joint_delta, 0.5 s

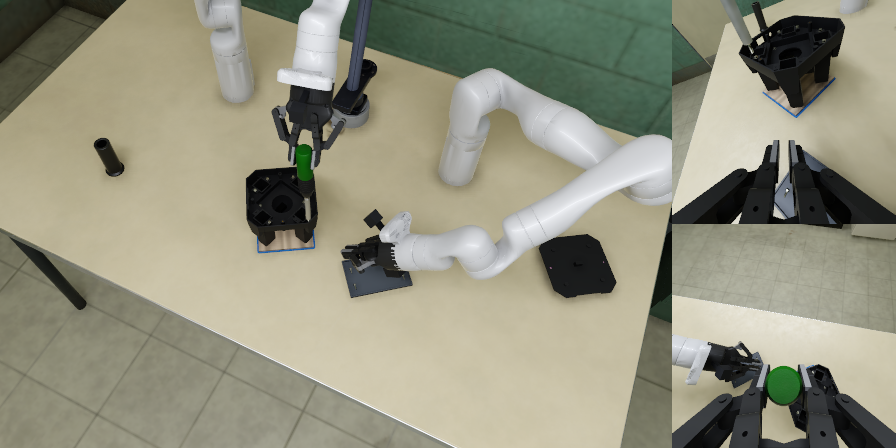R joints 35 25 -41 75 46 72 111, 444 101 1149, 52 11 -85, 19 -98 -1, 31. L joints -57 68 -67 112 14 37 105, 449 209 871, -1 -78 -62, -95 20 -24, 10. Camera 1017 433 1987, -47 -22 -85, -43 90 1

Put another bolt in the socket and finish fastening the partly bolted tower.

R313373478665394379611469 L741273639520648477409503
